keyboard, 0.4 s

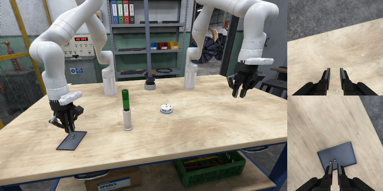R -328 349 472, 0 100 0, -37 0 -93, 11. L 433 244 567, 0 100 0, -100 0 8, 24. Camera 415, -1 40 92, 100 2 0

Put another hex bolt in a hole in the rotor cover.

R> d5 f27 s2
